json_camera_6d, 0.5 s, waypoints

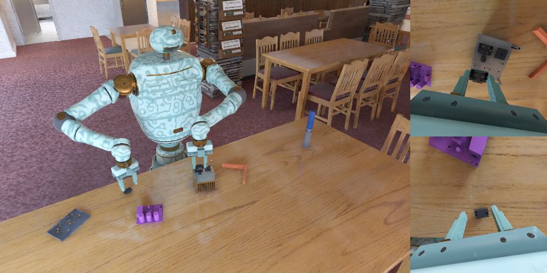R -354 226 1312, 3 85 52, -73 37 -57, 56. L -26 134 1307, -1 86 51, 98 -9 18, 39. Base. Camera 930, -2 -85 -52
{"right": {"position": [-0.354, 0.226, 1.312], "rotation": [0.683, 0.362, -0.634, -0.730, 0.373, -0.573], "gripper": 0.056}, "left": {"position": [-0.026, 0.134, 1.307], "rotation": [-0.198, -0.505, 0.840, 0.980, -0.090, 0.177], "gripper": 0.039}, "base": [0.000, 0.000, 0.000]}

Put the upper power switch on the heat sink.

{"right": {"position": [-0.356, 0.228, 1.312], "rotation": [0.679, 0.366, -0.636, -0.734, 0.361, -0.576], "gripper": 0.056}, "left": {"position": [-0.025, 0.160, 1.321], "rotation": [-0.183, -0.509, 0.841, 0.983, -0.110, 0.148], "gripper": 0.031}, "base": [0.000, 0.000, 0.000]}
